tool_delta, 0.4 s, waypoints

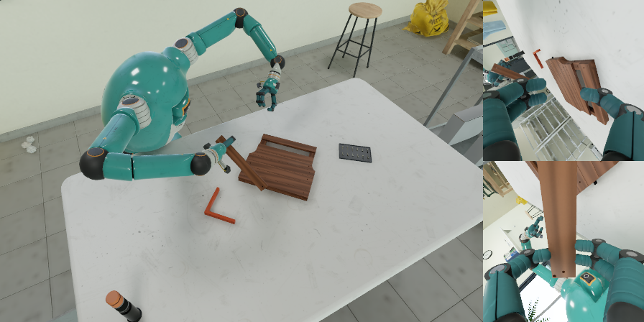R -70 844 781, 30 51 80, -68 70 -19, 30, tips 0 -25 129, 12 22 130, -12 22 130. L 101 924 1095, -27 57 -78, 59 74 33, 46, tips 0 32 129, 12 -31 131, -12 -31 131. Base. Camera 1065, -1 77 64, 100 1 0

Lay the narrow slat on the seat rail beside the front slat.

R457459569520486508485t500515493i500487494m500488495 L474492537530494438500t500500500i500500500m500500500 B500500500
